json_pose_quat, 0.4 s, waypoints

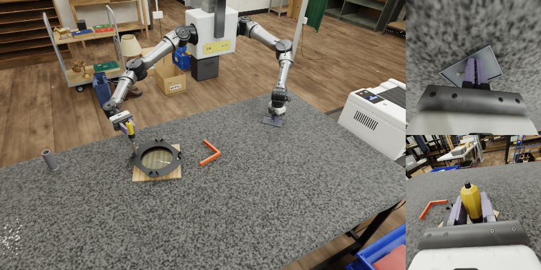R 593 -729 205, 96 27 -7, 27 -96 -1, 29. L 637 113 18, 0 9 -100, 100 -2 0, 3. Base. Camera 1556 -838 942, -68 34 -65, 44 90 0
{"right": {"position": [0.593, -0.729, 0.205], "rotation": [0.095, -0.724, -0.095, -0.676], "gripper": 0.029}, "left": {"position": [0.637, 0.113, 0.018], "rotation": [0.031, -0.712, -0.701, -0.034], "gripper": 0.003}, "base": [0.000, 0.000, 0.000]}

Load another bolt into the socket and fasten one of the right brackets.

{"right": {"position": [0.594, -0.728, 0.201], "rotation": [0.089, -0.721, -0.102, -0.679], "gripper": 0.000}, "left": {"position": [0.636, 0.113, 0.031], "rotation": [0.032, -0.709, -0.704, -0.033], "gripper": 0.000}}
